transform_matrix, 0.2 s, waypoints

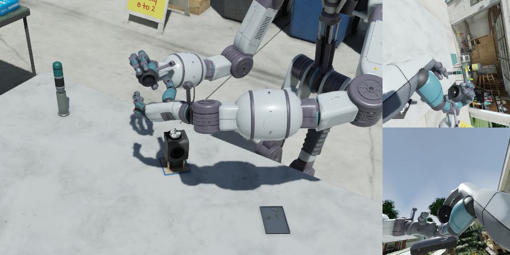R 721 -150 341, 43 90 0, 45 -21 87, 55, tips 22 20 153, 33 95 155, 9 96 154. L 753 -78 339, -43 -90 0, -78 37 50, 82, tips 21 -7 153, 33 -109 155, 9 -109 154. Base. Camera 1482 913 1112, -54 -59 -60, -76 64 5
right matrix: -0.782 0.451 0.431 0.721 0.375 -0.213 0.902 -0.150 0.498 0.867 -0.003 0.341; gripper: 0.055; thumb: 0.022 0.020 0.153; index: 0.033 0.095 0.155; middle: 0.009 0.096 0.154
left matrix: 0.453 -0.781 -0.429 0.753 -0.215 0.371 -0.903 -0.078 0.865 0.502 0.000 0.339; gripper: 0.082; thumb: 0.021 -0.007 0.153; index: 0.033 -0.109 0.155; middle: 0.009 -0.109 0.154
base: 0.000 0.000 0.000

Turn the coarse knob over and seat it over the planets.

right matrix: -0.782 0.451 0.431 0.720 0.375 -0.213 0.902 -0.149 0.498 0.867 -0.003 0.341; gripper: 0.040; thumb: 0.023 0.031 0.152; index: 0.033 0.090 0.154; middle: 0.009 0.091 0.153
left gripper: 0.081; thumb: 0.021 -0.007 0.154; middle: 0.009 -0.110 0.154
